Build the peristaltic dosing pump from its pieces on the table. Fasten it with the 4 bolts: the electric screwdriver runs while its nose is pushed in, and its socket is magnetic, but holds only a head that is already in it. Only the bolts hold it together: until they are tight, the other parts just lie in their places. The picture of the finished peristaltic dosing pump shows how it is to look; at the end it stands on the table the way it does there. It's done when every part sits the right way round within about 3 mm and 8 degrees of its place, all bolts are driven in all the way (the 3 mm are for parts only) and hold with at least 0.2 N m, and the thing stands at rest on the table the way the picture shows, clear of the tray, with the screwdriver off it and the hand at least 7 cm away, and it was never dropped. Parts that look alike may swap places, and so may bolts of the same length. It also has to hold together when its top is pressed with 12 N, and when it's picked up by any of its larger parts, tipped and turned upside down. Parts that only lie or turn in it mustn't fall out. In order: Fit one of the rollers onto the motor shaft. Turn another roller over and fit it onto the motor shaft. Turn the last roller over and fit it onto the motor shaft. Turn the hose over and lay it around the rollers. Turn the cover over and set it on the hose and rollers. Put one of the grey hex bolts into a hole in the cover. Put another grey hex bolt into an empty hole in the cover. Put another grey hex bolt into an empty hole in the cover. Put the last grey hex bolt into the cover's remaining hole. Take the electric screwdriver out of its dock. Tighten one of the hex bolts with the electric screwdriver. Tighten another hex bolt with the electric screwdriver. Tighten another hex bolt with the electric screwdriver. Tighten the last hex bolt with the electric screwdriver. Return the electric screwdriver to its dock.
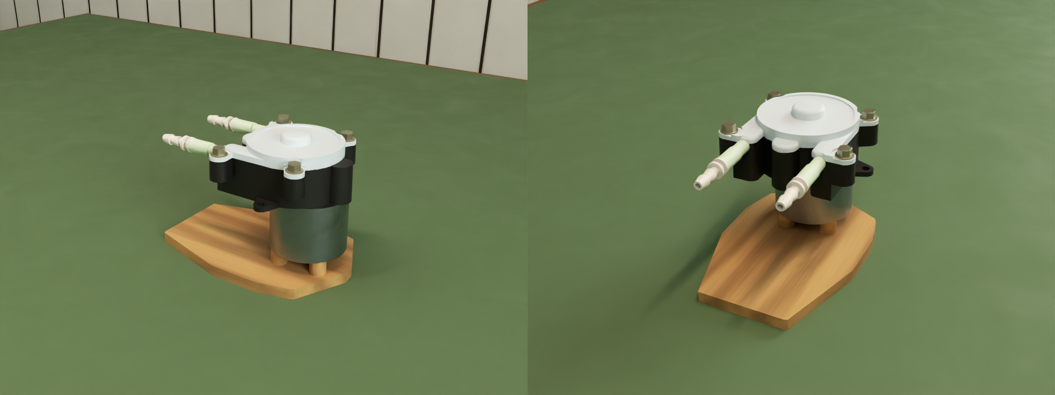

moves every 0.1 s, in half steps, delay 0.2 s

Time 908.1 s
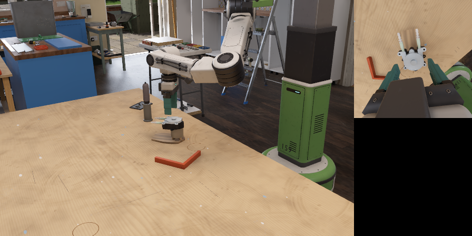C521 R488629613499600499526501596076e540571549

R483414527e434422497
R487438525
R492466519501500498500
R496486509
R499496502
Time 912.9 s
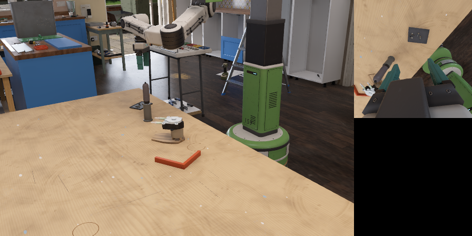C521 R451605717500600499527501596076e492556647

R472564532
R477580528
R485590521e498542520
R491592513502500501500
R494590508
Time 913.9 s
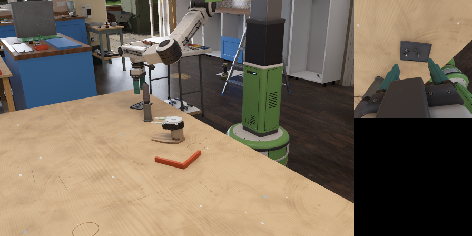C521 R443641727500600500527500596076e488575658

hold
hold
hold
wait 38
R502502501498502496500
R502504501494504491460e476492510
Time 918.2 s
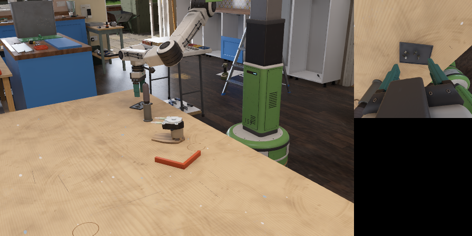C521 R443644727500600500527500596076e488576659

R505510504490508480460
R509516504483512468460
R513520509480516459460
R515524511479518453460
R513524509481518452464
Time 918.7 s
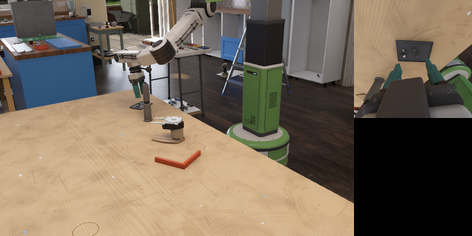C521 R444647728517598490534503594060e480575664

R514522508482516453500e430492580
R510518507485512462500e439482567
R503512502490508476500
R502506501495504486500e481494526
R502502501
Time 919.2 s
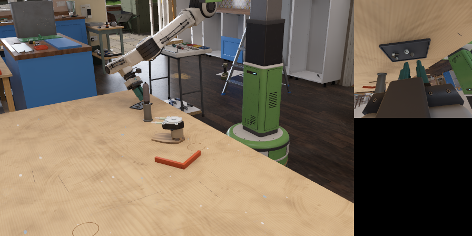C521 R447653730551581471548501588020e462574683

hold
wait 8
R500500500
R501504498
R501510498500502500500
R501516498
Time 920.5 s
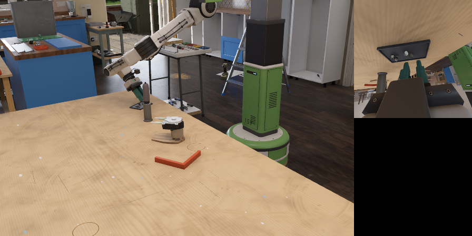C521 R447653730554579470549500587020e460573687

R500520500500502500500
R500518500
R500512500
R500506500
hold
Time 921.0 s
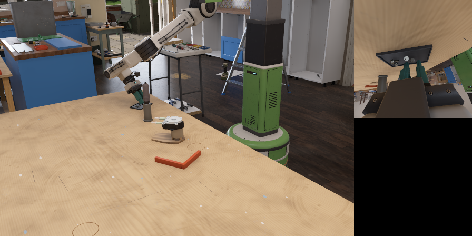C521 R448658730553579469550500587020e460575688

hold
R500500500500500500480
hold
hold
hold
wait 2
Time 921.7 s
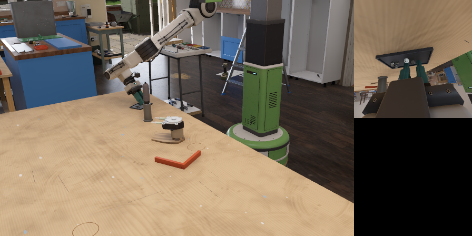C521 R447659730553579469550500587020e460576688

hold
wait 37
R500496500
R501486498502500501500
R504470495505502504500
R504446488508502506500
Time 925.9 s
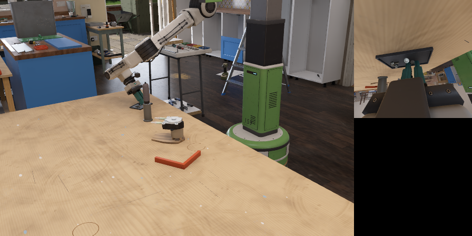C521 R448659730553579469550500587011e460576688

R505424479514502508500e516456433
R508410469519504511500
R511406461522506514500
R514408456521506515500
R517412448521506515500e566448412
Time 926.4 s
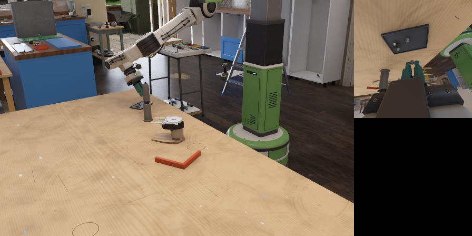C521 R448645727548584475552496585011e464567674

R520418441521506515500
R523426433521506515500
R525432427521506515500
R526438420520506517500e617460429
R526448415520506517500
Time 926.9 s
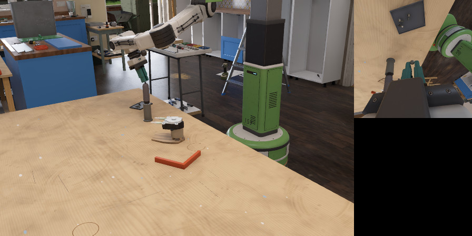C521 R454620711532594492559487580011e484554650

R526456413520508517500
R527464411519508518500
R529472408518506520500e640488480
R529480408519506518500
R525486417516506516500
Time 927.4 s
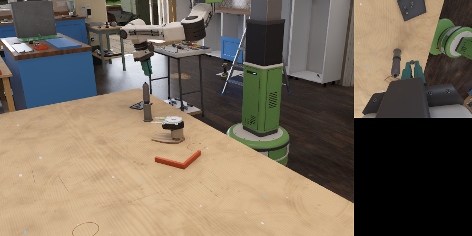C521 R461607689516598508566483573011e519547636

R519494440511504513500
R511498464506502509500
R506500485
hold
hold
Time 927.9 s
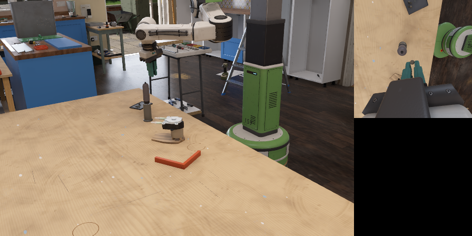C521 R467604670503598520571484568011e544548636

hold
hold
B500503500
B500513500
B500525500
B500534500
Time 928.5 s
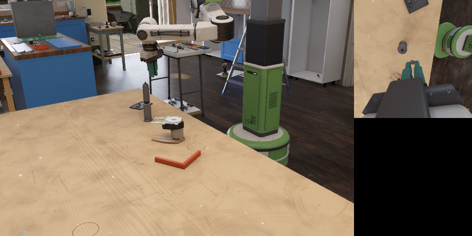C521 R468604669503598520571484568011e545548636

B499538500
B499538500
B500533500
B500523500
B500511501
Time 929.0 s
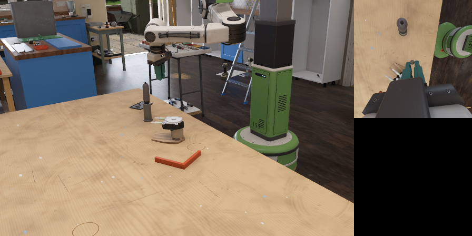C521 R477604654503598520571484568011e554548620

R499498502
hold
hold
hold
hold
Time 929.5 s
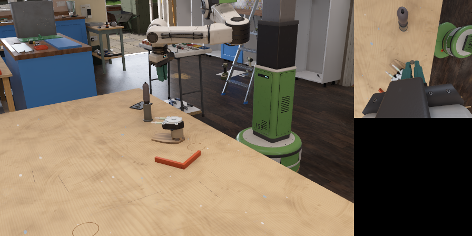C521 R479604648503598520571484568011e557548615

hold
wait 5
R501500496502500501500
R506500482502502504500
R511500464507504507500
R518504441512506514500
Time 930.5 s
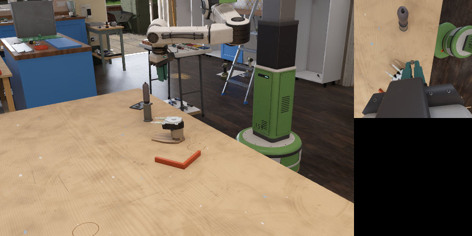C521 R479604647502598520572484568011e558548615

R523512423514506518500
R527518414515506521500e567530526
R527526414514506522500
R526536413514506522500
R525546417514506522500
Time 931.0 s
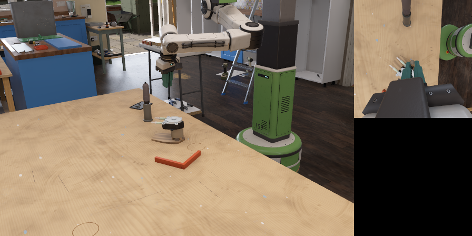C521 R485607629490594532577487562011e572554620

R524554421514506522500e512542521
R524560429514506522500
R521570436514506522500
R517576448512504521500
R511572464507502517500
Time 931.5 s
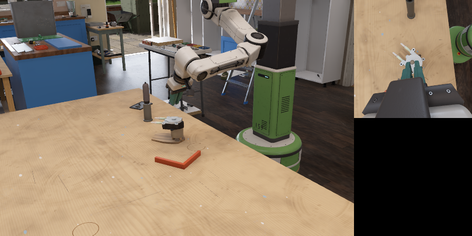C521 R492621608473585545582496557011e577566626

R506560477503502512500e483526507
R503540490501502506500
R502522497
R500508500500500500500
hold
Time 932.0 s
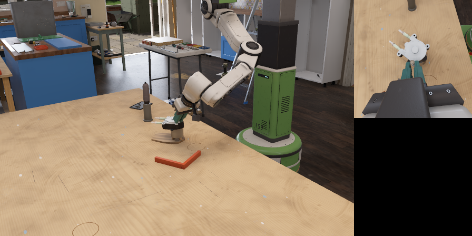C521 R495636601465579551584502555011e572575629

hold
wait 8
R500504500
R500508500501500498500
R500508500
R499506502
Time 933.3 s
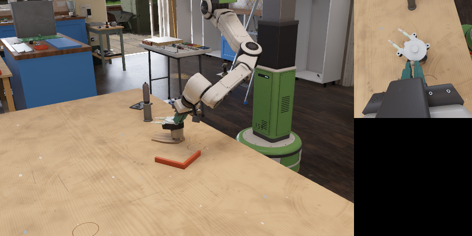C521 R494637601465579551584502555011e572576629

R499504502
hold
R501500498
hold
hold
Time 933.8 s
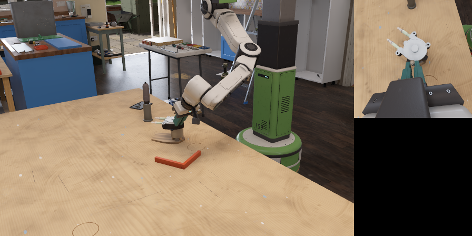C521 R494638601465579551584501555011e571576629

R502500501
hold
hold
R499500502
hold
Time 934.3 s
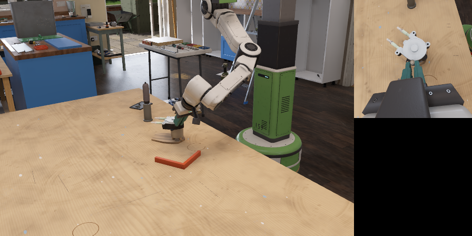C521 R495639601465579551584501555011e571576629

R497498500
R498500499
hold
R503502500
R502504501
R500506500
R500506500
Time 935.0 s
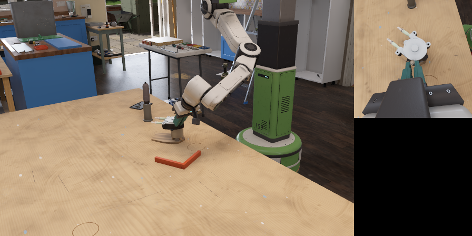C521 R494639601465579551584501555011e571576629

hold
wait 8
R500500500500500500514
R500500500500500500507
hold
hold
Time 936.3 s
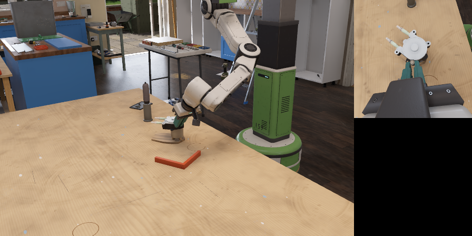C521 R494640601465579551584501555011e570577629

hold
hold
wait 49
R500498500
R500492500
R500484500
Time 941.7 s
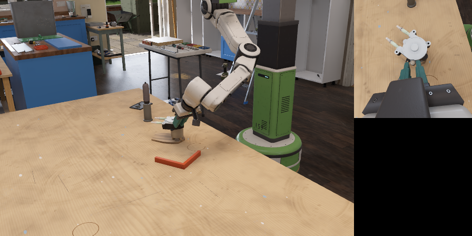C521 R494640601465579551584501555018e570577629

R499468502499502502500
R497450508496504505500
R492434521491506509500e535482503
R485426534484512516500
R478426551479516519500
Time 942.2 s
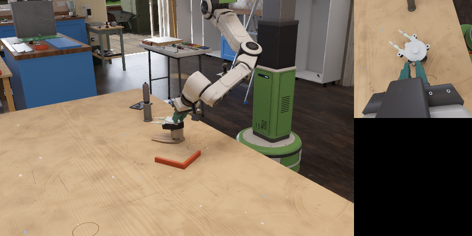C521 R494634601465579551584503553018e573575629

R473430565475518521500e544494517
R469438574473520520500
R466444579473520520500
R459452584473520520500
R456458589472520519500e506502505
